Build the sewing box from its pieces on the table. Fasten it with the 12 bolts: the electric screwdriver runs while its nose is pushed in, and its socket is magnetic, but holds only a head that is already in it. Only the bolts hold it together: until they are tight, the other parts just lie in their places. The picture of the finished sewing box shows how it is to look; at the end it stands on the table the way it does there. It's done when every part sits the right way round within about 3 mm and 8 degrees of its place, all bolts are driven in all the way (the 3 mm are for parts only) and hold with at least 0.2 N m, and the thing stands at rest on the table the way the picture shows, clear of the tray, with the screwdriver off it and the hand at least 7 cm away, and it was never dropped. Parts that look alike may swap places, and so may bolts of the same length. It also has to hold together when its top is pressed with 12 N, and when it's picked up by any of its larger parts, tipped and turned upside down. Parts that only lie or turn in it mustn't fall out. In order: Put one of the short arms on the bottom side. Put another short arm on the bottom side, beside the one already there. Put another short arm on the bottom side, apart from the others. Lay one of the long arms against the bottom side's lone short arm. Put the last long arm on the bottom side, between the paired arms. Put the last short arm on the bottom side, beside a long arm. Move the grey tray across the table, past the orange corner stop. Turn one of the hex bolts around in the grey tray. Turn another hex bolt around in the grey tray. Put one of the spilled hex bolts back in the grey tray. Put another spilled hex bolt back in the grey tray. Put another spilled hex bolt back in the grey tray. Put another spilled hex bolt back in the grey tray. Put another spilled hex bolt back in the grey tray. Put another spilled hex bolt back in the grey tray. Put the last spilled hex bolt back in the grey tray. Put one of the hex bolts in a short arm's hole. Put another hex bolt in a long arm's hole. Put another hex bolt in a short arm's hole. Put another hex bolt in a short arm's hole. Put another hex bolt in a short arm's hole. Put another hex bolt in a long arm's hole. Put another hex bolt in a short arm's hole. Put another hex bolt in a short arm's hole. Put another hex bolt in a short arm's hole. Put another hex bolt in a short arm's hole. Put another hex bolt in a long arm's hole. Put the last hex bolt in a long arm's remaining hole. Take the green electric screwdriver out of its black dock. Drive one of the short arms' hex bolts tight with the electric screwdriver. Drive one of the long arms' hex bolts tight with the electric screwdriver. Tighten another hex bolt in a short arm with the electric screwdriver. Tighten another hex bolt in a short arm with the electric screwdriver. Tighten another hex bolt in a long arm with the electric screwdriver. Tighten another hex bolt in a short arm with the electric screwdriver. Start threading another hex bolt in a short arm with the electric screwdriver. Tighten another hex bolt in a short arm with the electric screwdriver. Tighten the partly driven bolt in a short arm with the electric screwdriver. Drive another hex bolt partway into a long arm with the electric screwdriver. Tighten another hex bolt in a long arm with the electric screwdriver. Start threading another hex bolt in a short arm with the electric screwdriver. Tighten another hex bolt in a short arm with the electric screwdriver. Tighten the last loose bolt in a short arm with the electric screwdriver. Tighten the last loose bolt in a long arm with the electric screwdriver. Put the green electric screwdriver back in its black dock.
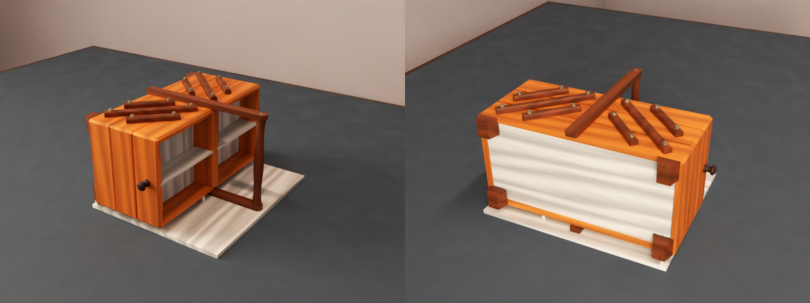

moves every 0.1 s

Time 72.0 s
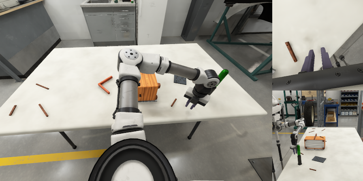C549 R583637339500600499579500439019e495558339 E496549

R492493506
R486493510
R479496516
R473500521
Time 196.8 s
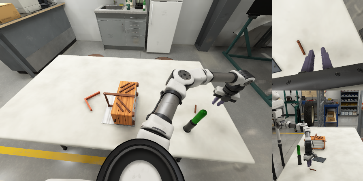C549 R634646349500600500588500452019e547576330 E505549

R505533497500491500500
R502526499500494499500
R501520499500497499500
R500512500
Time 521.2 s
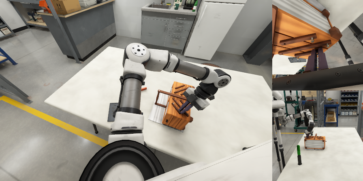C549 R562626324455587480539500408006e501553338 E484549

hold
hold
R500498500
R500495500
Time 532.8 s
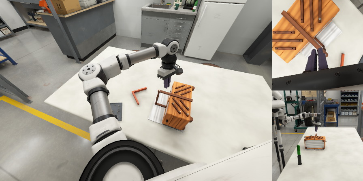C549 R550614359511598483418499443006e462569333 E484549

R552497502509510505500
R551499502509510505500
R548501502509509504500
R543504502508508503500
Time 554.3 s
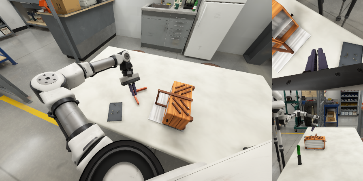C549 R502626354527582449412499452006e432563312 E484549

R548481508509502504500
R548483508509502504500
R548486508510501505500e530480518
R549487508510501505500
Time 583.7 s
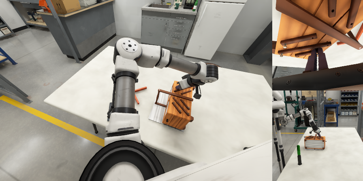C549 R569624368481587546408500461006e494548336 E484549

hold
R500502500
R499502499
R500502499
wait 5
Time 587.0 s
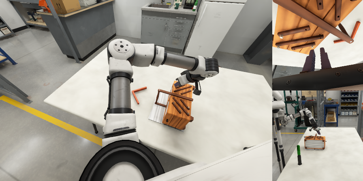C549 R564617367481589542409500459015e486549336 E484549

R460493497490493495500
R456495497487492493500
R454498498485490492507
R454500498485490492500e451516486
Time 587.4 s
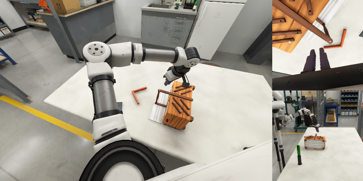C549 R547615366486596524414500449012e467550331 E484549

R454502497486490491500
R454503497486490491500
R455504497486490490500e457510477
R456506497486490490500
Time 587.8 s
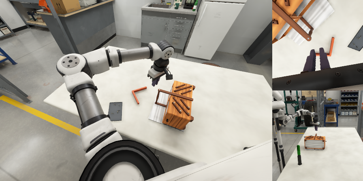C549 R528615364497600504422500437012e448556323 E484549

R455507497487490489500
R455508497488490489500
R454508496488490488500
R455508496488490488500
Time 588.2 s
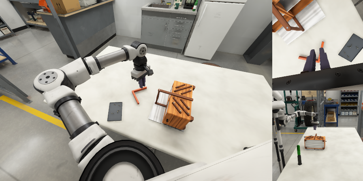C549 R509618363514598487432500427012e432565312 E484549

R454510497489490488500
R455512498489491488500
R456515498490491487500
R457518498490490486500
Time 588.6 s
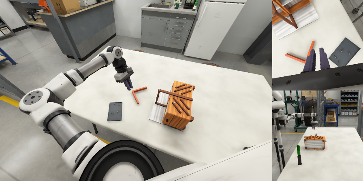C549 R491623362535591475442500418012e422576300 E484549

R458521498491490486500
R460523498492490486500
R462526498492490486500
R464528498492490486500
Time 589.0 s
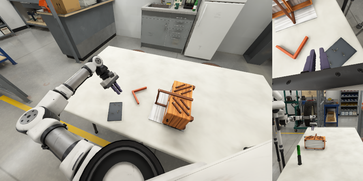C549 R476631361554579472453500412012e417589290 E484549

R468531498493491487500
R474532499495492488500
R481531499497495491500
R487528500498496494500
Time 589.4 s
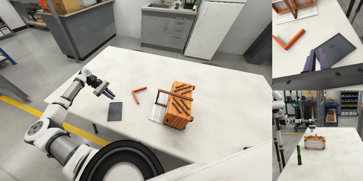C549 R463644360571565473465500406012e417600286 E484549

R492524500499498497500
R496520500499499498500
R498514500
R499509500
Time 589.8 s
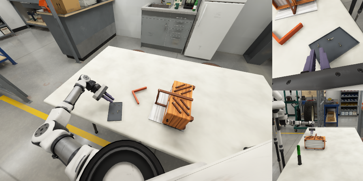C549 R460653360575561474467500406012e419605286 E484549

R500504500
R500502500
hold
hold
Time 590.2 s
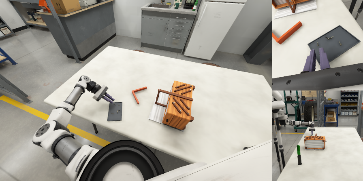C549 R460655360575561474467500406012e419606286 E484549

hold
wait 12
R502501499
R505502498
R509504497
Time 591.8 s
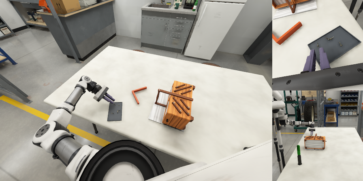C549 R461655360575561474467500406012e419606286 E484549

R512506496e499501495
R515507494
R516507494
R514507495500499500500
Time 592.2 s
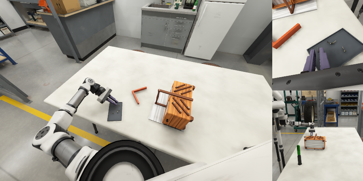C549 R467658358575561474467500406012e419608284 E484549

R511506497
R507506498
R503506499
R501506499
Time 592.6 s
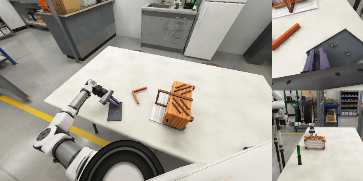C549 R470661357575561475468500405012e419610283 E484549

R501504498
R501502499
hold
R500501500500500500495
hold
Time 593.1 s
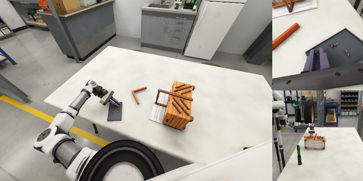C549 R470661356575561475468500405012e419610282 E484549

hold
R500501500500500500497
hold
hold
R500501500500500501497
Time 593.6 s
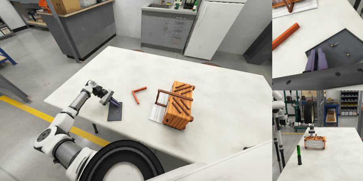C549 R470661356575561475468500405006e419610282 E484549

hold
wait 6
R500499500
R500496500
R500491500
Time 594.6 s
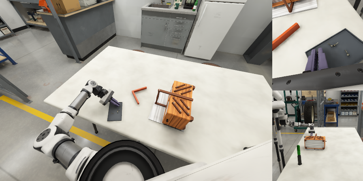C549 R470661356575562475468500405006e419610282 E484549

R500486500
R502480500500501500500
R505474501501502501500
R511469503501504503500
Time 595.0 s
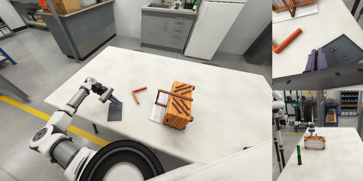C549 R471653356574562474467500406006e418606282 E484549

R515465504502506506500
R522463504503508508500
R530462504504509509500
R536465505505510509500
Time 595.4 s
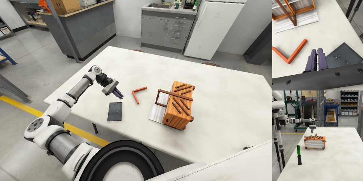C549 R478640358566569470459500409006e418596289 E484549

R539469506505510510500
R541472507505511510500
R544474508506511509500
R546477508507510508500
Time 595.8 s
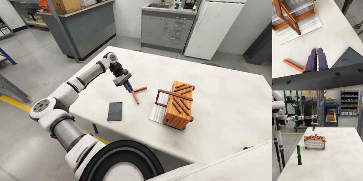C549 R497626361548581467444499417006e424584302 E484549

R547479508507510508500
R548481508507510509500e530471534
R549483507508511509500
R549485507508511508500
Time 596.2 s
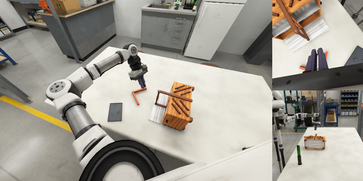C549 R517620364532590470432499426006e436576317 E484549

R549488508508510507500
R549488509509510507500
R550490508510510507500
R551492507510511507500
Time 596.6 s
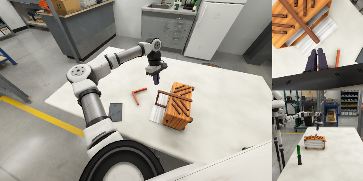C549 R537616368518596477422500438006e453567329 E484549

R552494508509511507500
R552496508510511507500
R552498508510510506500
R550499507510510505500
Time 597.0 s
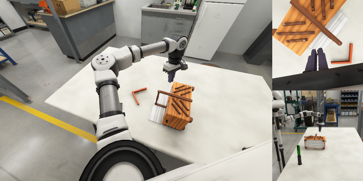C549 R556614371507599487414499449006e475561337 E484549

R545501506509509504500
R539503505507507503500
R533505505505504501500
R527507504504503501500
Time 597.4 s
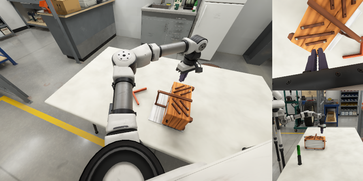C549 R575615373500600498409499459006e492560339 E484549

R520510503
R513511502
R506509502
R502505501
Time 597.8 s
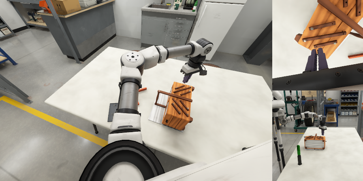C549 R581619374499600500408499461006e498562339 E484549

hold
hold
hold
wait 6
R501502500
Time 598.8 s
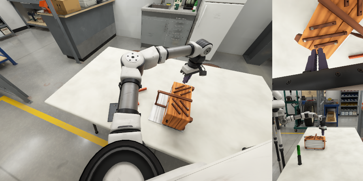C549 R581619374500600500408500461006e498562340 E484549

R501506500
R501509499
R501510498
R501508499
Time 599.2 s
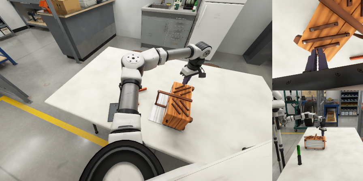C549 R582623374500600500408500461006e498563340 E484549

R500506500
R500504500
R500504500
R500503500504500502500
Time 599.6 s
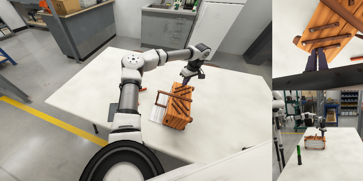C549 R582624374499600500408500461006e498564340 E484549

R500502500510500504500
R499502500515500506500
R499502500516500507500
R500501500517500507500
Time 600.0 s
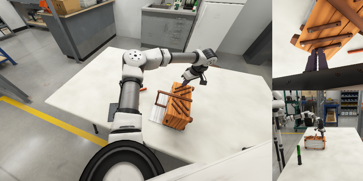C549 R582625374491597521408500461006e500560339 E484549

R502501499517500507500
R502501498516500507500
R501501497516500507500
R501501498512500505500
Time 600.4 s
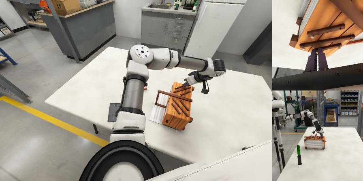C549 R582625373482589543408500461006e505555338 E484549

hold
R500500500
R500500500500500500500
hold
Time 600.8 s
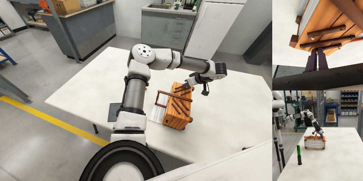C549 R582625373481587545408500461006e506554337 E484549

hold
hold
R500501499
R500503499
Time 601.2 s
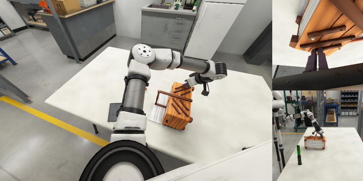C549 R582626373481587545408500461006e506554337 E484549

R500504500
R500504501
R500503502
hold
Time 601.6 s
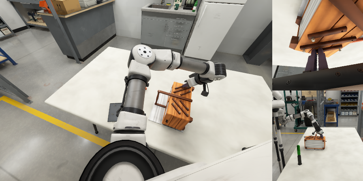C549 R583627373481587545408500461006e506555338 E484549

R498502501
hold
R498502500
R498502499
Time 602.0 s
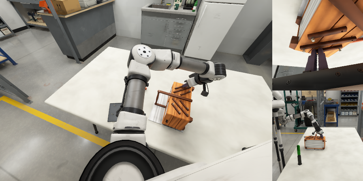C549 R582627373481587545408500461006e506555338 E484549

R500502499
hold
R501502500
hold
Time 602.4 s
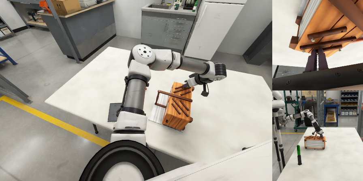C549 R583627373481587545408500461006e506555338 E484549

R500502501
hold
R499502500
hold
hold
R500502499
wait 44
R500502499499500500505
hold
hold
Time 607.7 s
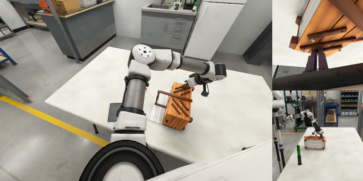C549 R582627373481587545408500461006e506555338 E484549

hold
hold
hold
hold
R500497500
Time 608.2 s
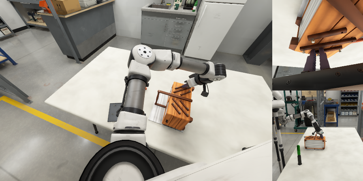C549 R582627373481587545408500461011e506555338 E484549

R499493500
R499488500500500500504
R497486499
R491486498
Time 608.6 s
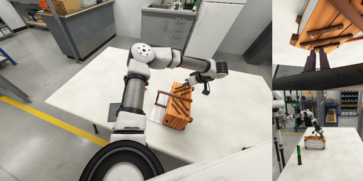C549 R582623373481587545408500461014e505552337 E484549

R483487496499499499497
R474488494496497498500
R466491492493496497500
R457494490490493496507
